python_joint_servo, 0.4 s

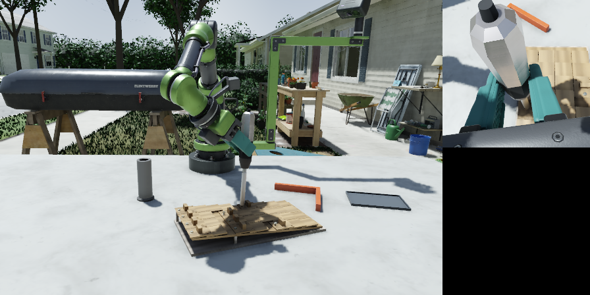R joints 6 38 -2 81 -2 118 2, 407 77 176, -39 66 -65, 86 52 1, 30. Camera 1157 4 359, -97 2 -24, 2 100 1
arm.servo_j([0.107, 0.659, -0.039, 1.421, -0.035, 2.066, 0.038])
arm.gripper.move(0.030)

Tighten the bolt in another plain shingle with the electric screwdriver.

arm.servo_j([0.144, 0.722, -0.016, 1.361, -0.067, 2.141, -0.006])
arm.gripper.move(0.001)
